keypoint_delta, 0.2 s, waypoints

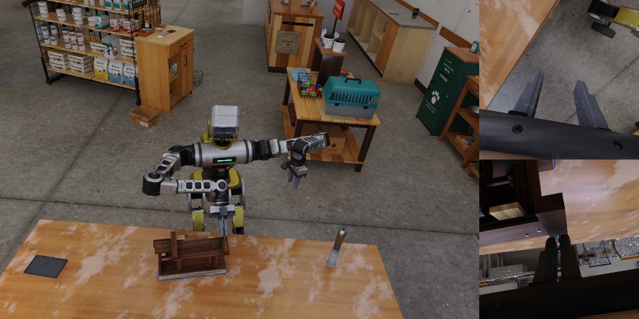R 19 1153 1037, 15 69 -71, 97 2 23, 6. L 335 1044 1282, 1 100 0, -39 0 92, 41. Base. Camera 1346, 4 58 81, 100 -8 0

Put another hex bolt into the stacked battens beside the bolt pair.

R500500499486500497513500503 B500500500
